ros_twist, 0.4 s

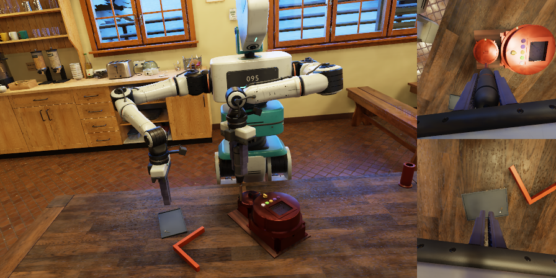R 401 -360 109, 0 0 -100, 100 0 0, 7. L 392 -84 218, 0 -1 -100, 79 62 -1, 35. Base. Camera 1256 -121 718, -91 -7 -40, -3 99 -10

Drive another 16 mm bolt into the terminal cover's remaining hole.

right_twist: {linear: {x: 0.000, y: 0.000, z: 0.000}, angular: {x: 0.00, y: 0.00, z: 0.00}}
right_gripper: {position: 0.009}
left_twist: {linear: {x: 0.000, y: -0.001, z: -0.012}, angular: {x: 0.00, y: 0.00, z: 0.00}}
left_gripper: {position: 0.000}
cmd_vel: {linear: {x: 0.000, y: 0.000}, angular: {z: 0.000}}
